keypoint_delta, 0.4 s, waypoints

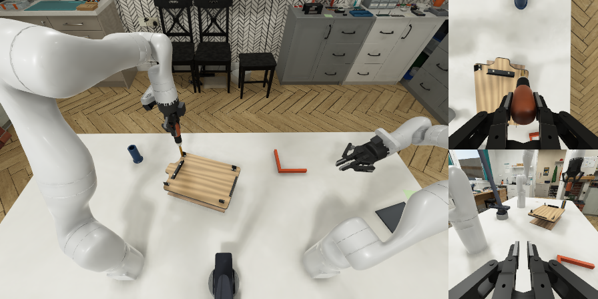R 442 613 432, -92 23 -32, -33 0 94, 13. L -191 560 568, 1 100 1, 18 -1 98, 34. Camera 1581, 0 77 63, 100 0 0

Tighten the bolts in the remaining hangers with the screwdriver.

R500500500500500500500500500 L499496500495501467507500533
